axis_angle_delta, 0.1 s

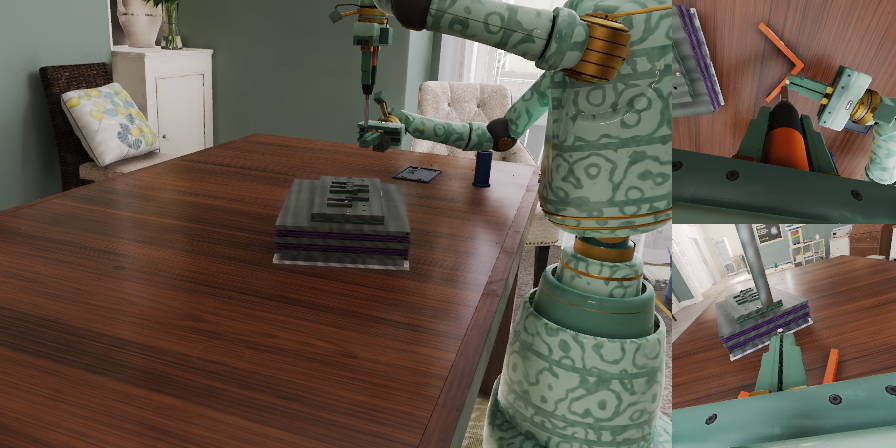R 562 49 115, 9 99 -11, 100 -9 -1, 2. L 558 63 266, -1 1 -100, 0 -100 -1, 30. Base. Camera 108 1447 391, 33 -89 -31, -93 -36 4

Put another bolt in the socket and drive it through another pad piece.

right position: 0.0 0.0 0.0; rotation: -0.13 0.05 -0.99 0.1; gripper: 0.0
left position: 0.2 -0.4 0.0; rotation: -0.53 -0.82 0.22 0.2; gripper: 0.0
base: 0.0 0.0 0.0
